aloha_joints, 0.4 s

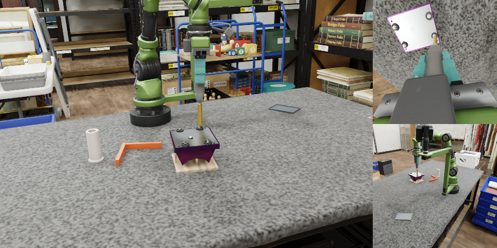R joints -15 12 -4 92 -28 91 89, 392 72 246, -1 -3 -100, -96 26 0, 31. Camera 1345 -289 467, -89 29 -34, 33 94 -4
[-0.262, 0.217, -0.076, 1.600, -0.483, 1.593, 1.553, 0.33]

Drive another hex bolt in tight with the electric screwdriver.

[-0.260, 0.220, -0.077, 1.615, -0.471, 1.573, 1.558, 0.00]
